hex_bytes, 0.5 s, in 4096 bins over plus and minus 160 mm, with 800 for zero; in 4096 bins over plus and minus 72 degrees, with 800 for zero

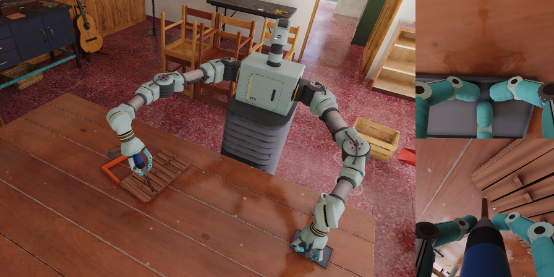R -206 868 811, 38 89 -27, 24 19 95, 21, tips 0 -18 146, 17 9 146, -17 8 146. L 460 994 547, 0 100 0, -100 0 4, 14, tips 0 15 133, 13 -7 133, -13 -7 132. Base. Camera 997, 5 64 77, 100 -8 0

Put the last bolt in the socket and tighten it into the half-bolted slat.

800800800800800800F4E8008008008008008008008008007A37AA776800800800E50800800800800800800800800800800800800
